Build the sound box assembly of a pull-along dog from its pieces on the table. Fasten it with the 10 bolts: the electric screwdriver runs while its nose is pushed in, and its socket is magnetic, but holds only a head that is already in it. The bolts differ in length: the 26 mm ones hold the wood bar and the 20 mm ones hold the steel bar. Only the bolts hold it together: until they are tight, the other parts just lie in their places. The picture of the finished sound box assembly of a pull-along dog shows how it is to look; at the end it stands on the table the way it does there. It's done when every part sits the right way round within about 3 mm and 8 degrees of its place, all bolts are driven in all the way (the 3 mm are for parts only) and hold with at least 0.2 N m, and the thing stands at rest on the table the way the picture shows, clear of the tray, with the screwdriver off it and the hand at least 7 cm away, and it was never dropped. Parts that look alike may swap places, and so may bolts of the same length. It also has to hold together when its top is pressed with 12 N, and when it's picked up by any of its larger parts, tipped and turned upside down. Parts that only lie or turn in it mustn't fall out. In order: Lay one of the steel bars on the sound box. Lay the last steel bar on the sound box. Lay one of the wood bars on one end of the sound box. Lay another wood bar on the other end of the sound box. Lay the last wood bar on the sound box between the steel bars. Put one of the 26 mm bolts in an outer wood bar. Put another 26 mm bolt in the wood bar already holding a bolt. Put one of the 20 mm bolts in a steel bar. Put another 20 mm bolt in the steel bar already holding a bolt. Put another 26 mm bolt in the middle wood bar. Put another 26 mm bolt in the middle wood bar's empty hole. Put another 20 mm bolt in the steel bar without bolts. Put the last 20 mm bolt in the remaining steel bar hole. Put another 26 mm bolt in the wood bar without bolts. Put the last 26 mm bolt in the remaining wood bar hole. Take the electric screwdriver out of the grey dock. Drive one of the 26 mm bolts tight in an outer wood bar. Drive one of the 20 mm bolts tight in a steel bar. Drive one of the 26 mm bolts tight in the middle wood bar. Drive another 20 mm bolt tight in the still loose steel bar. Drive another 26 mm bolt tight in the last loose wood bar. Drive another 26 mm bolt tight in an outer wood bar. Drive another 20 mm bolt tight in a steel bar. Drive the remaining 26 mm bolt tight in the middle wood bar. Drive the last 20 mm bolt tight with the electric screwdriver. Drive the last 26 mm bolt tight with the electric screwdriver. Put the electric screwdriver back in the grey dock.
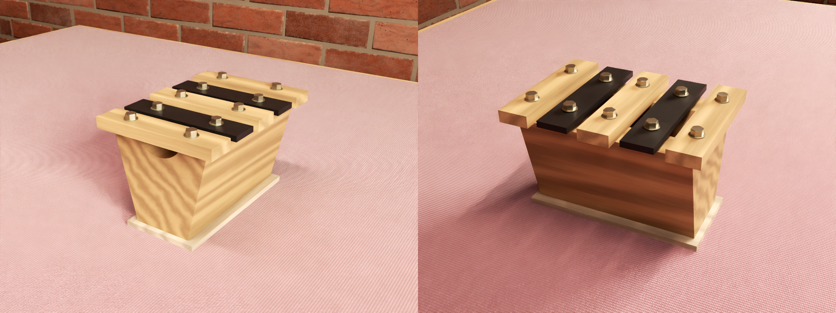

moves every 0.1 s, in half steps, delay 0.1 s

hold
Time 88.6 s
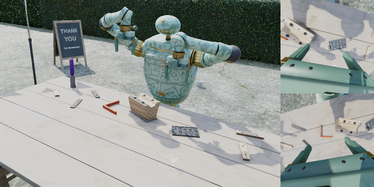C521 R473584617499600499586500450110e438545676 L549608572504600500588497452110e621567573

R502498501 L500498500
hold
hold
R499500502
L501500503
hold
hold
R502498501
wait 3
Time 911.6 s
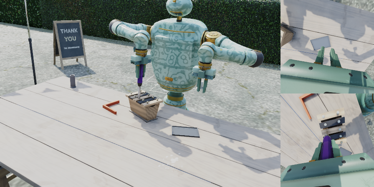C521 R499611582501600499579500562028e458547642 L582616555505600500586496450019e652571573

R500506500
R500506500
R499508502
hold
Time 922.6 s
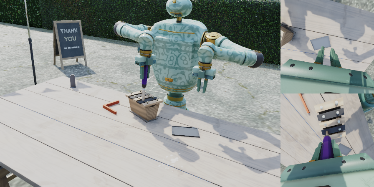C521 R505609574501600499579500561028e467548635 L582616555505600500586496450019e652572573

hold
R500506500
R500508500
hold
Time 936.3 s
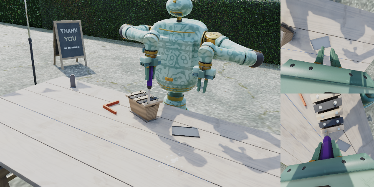C521 R512608566501600497579501561028e476551630 L583616555505600500586496450019e652572573

R501510505
hold
hold
R495508497
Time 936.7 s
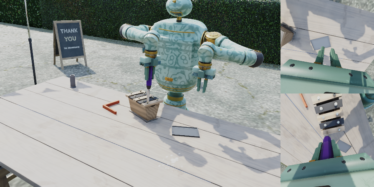C521 R512608567502600498579500561028e476551630 L583616555505600500586496450019e652572573

hold
hold
hold
hold
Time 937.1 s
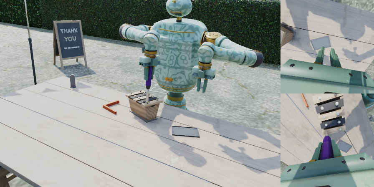C521 R511608567500600499579501561028e476551630 L582616555505600500586496450019e652572573

hold
Re494530499
hold
hold
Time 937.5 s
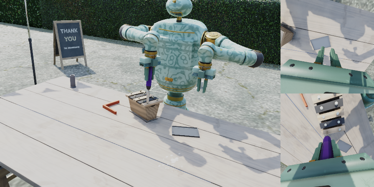C521 R512609567500600499579501561028e476555629 L582616555505600500586496450019e652572573

hold
R502504501
hold
hold
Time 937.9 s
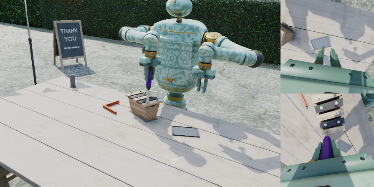C521 R512609567500600499579501561028e476555630 L582616555505600500586496450019e652572573

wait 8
R500500500
R500496500
R500494500
R500490500
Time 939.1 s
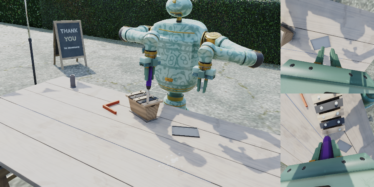C521 R511608567500600499579500561028e475555630 L582616555505600500586496450019e652572573

R502486501
R503486502
R503490502
R500494500
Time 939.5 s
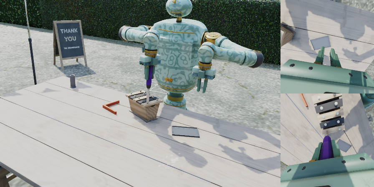C521 R512607567501600498579501561028e476553630 L582616555505600500586496450019e652572573

hold
hold
hold
hold
hold
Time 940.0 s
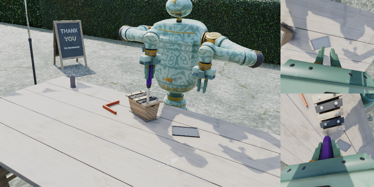C521 R512606567501600498579501561028e476553630 L582616555505600500586496450019e652572573

hold
hold
hold
hold
hold
hold
R501496503
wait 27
R499498502
R498500503
R498502503
R499502502
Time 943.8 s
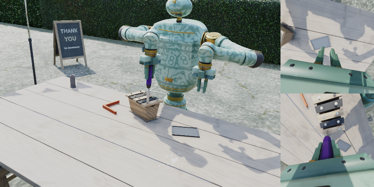C521 R511607567501600498579500561028e475554630 L582616555505600500586496450019e652572573

hold
R502500501
hold
hold
